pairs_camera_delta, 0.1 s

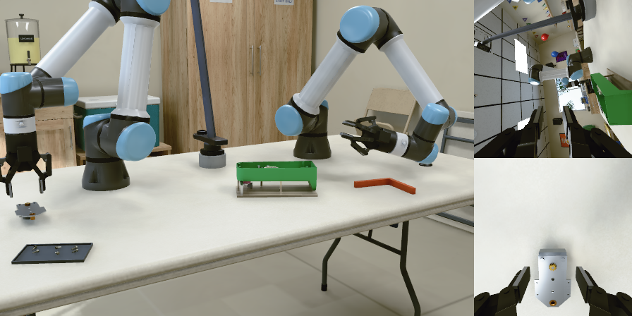R -549 79 1390, 0 98 22, 88 -11 46, 68. L 359 -89 1711, -95 -26 -14, -25 96 -11, 30. Camera 452, 0 -98 -21

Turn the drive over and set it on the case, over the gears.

R: position x=+2 y=+19 z=+1 rotation rx=-0.2 ry=-0.2 rz=+0.0
